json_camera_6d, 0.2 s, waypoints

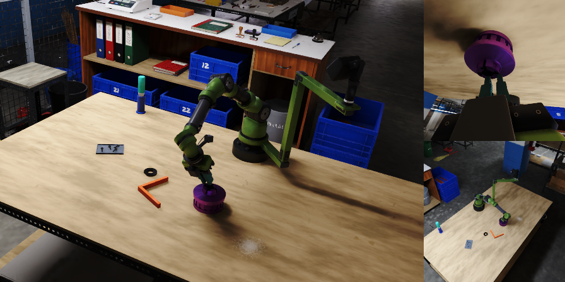R -17 139 1528, 31 65 69, -86 -11 49, 13. Camera 948, 10 -87 -47
{"arm": {"position": [-0.017, 0.139, 1.528], "rotation": [-0.394, 0.753, -0.526, -0.864, -0.108, 0.492], "gripper": 0.013}}

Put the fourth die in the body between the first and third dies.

{"arm": {"position": [-0.015, 0.136, 1.525], "rotation": [-0.394, 0.753, -0.527, -0.864, -0.108, 0.492], "gripper": 0.022}}
